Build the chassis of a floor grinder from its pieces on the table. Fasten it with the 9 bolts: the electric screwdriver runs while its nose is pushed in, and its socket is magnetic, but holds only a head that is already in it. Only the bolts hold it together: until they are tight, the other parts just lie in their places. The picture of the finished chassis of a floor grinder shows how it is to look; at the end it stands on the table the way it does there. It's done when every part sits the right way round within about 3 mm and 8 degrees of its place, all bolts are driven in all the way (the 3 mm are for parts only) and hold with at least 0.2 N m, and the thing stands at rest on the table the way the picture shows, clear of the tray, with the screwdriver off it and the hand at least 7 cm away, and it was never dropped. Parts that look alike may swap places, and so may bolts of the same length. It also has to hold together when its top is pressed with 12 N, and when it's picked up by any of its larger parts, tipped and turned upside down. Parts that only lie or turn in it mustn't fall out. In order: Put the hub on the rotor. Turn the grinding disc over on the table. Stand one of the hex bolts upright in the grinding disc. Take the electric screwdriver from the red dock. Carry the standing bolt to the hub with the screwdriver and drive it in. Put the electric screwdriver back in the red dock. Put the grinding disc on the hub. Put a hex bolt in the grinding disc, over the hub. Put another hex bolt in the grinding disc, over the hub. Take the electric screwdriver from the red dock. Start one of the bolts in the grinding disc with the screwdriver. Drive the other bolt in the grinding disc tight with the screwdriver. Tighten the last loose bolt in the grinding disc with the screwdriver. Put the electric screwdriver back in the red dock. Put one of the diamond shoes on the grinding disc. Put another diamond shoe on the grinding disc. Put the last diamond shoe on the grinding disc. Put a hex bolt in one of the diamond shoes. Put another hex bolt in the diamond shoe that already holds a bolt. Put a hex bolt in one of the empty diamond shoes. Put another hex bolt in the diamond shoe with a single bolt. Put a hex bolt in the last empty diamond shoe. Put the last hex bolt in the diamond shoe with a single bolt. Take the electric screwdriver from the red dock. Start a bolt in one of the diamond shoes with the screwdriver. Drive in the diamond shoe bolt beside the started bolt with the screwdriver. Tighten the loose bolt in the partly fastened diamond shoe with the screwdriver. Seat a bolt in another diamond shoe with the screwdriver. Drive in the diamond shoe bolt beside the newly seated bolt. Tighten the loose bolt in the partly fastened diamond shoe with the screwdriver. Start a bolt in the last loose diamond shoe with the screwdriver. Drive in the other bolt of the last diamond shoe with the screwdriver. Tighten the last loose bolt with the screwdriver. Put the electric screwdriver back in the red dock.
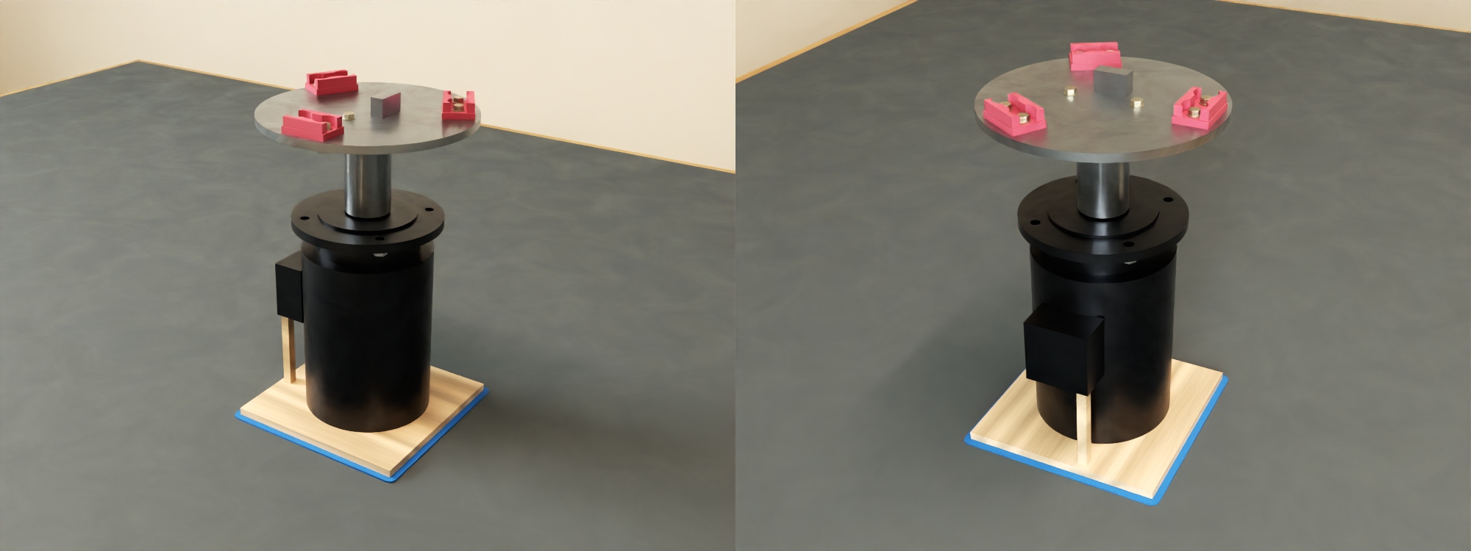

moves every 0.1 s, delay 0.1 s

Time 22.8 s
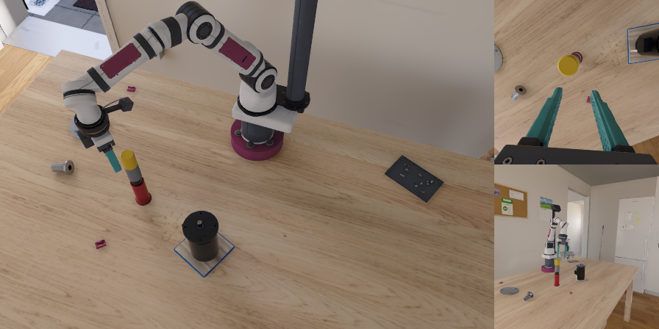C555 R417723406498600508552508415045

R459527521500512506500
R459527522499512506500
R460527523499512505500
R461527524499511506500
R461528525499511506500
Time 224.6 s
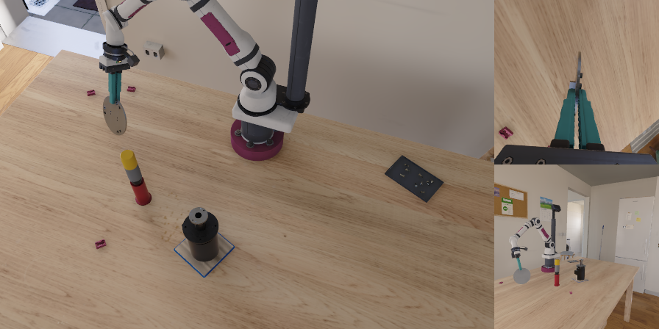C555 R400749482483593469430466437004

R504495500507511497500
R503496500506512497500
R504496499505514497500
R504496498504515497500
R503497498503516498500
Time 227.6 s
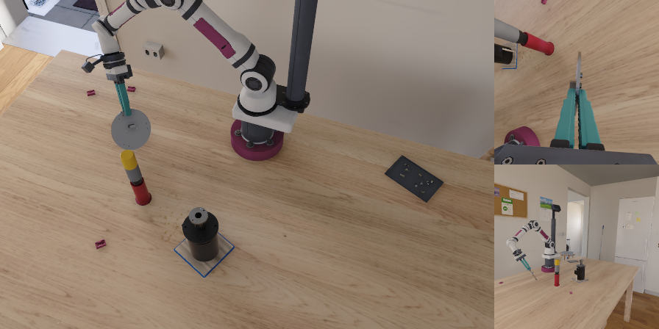C555 R412752468517580442444556562004

R501508493488509490500
R501509493488509489500
R500510493488509489500
R500511493488509489500
R500511494488509490500
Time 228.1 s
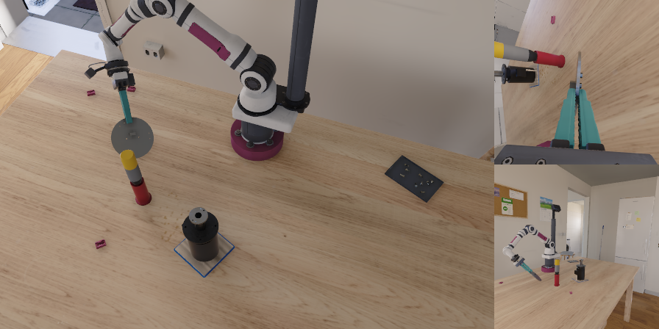C555 R413756464520564426465575556004

R499511495489508490500
R500511495490507490500
R500511496491507492500
R500510497492506493500
R500511498494504495500
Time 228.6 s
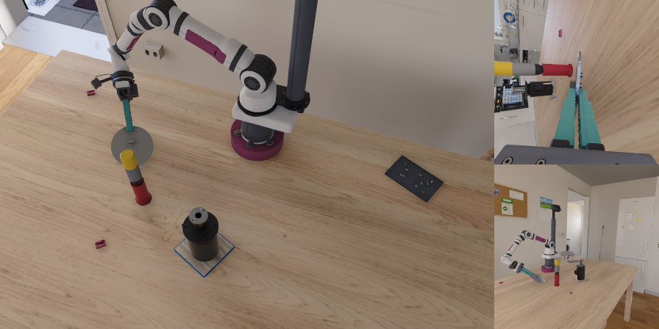C555 R413762461518545413487589544004

R500512499496502497500
R500510499
R500507500
R500504500
hold
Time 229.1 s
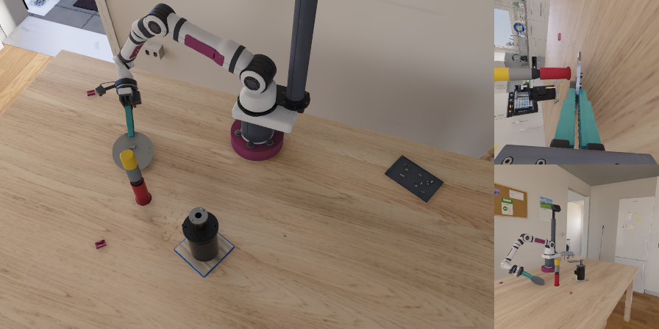C555 R413768461516540410494592539004

hold
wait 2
R501499500498500499500
hold
R500499500
hold
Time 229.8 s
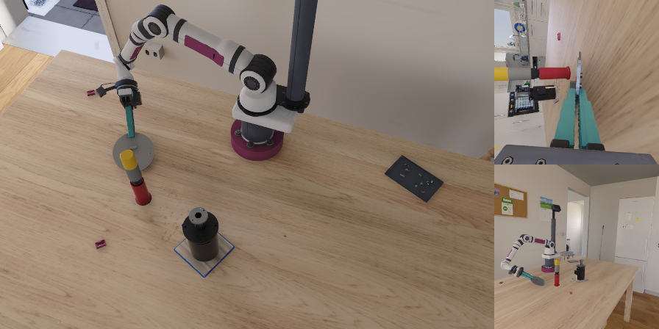C555 R413768461517539409494592539004

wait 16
R500500500
R500502500
R500503500
R500503500
R500502500
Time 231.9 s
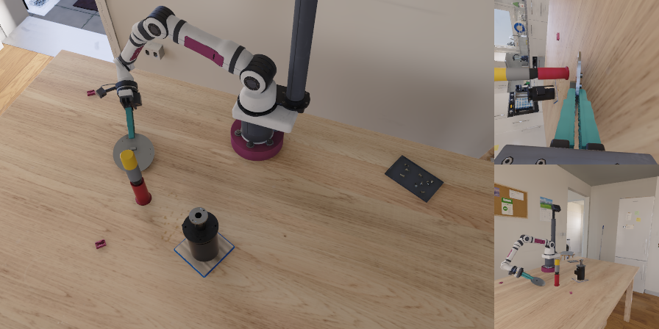C555 R413770461517539410494592539004

hold
R500500500500500500526
R500500500
hold
hold
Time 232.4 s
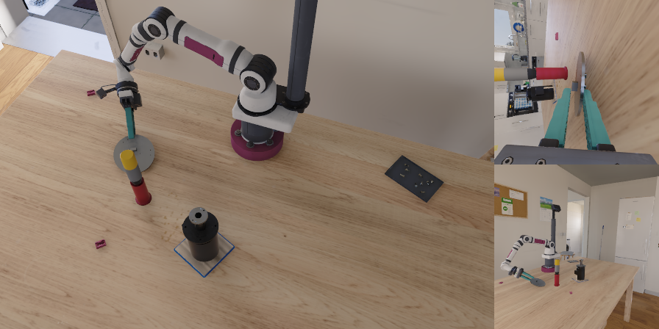C555 R413770461517539410494592539031

hold
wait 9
R500501500502500501500
R500502500504500501500
R500504500507500501500
R500505500510500502500
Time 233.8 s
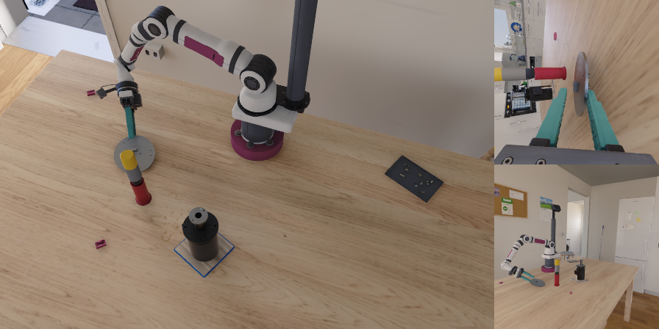C555 R413771461516543411493590542031

R500506500512500502500
R500507499512500502500
R500507499512500502500
R500507500513500502500
R500506500511500501500
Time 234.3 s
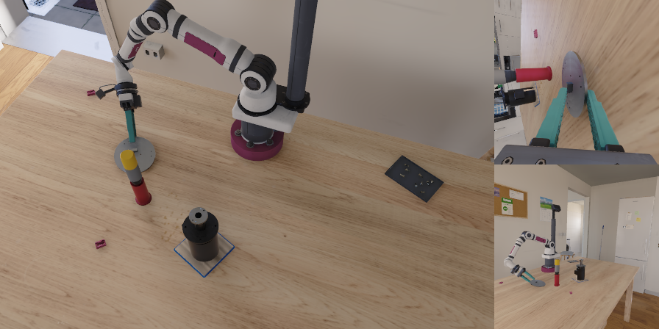C555 R413775461514561422490579561031

R500505501509500501500
R500503502506500501500
R500501503503500501500
R499501504501500500500
R499500505
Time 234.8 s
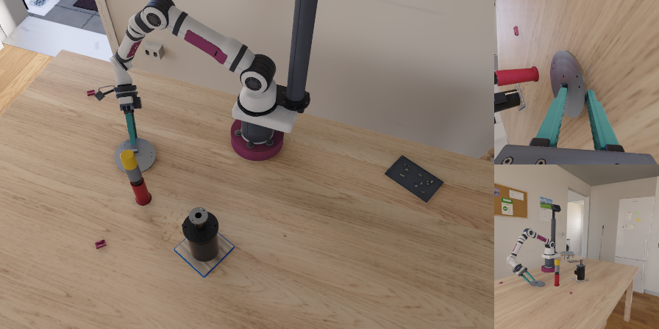C555 R413777462513571430489571570031

R499500506
R499500507
R499499507
R499499507
R499500506
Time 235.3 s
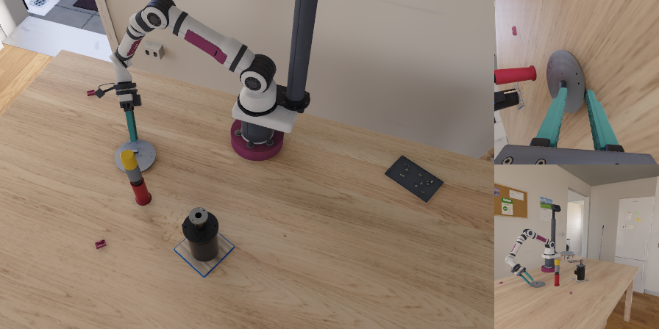C555 R412777465513570430489571570030

R499500505
R499500503
hold
hold
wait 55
R500498502
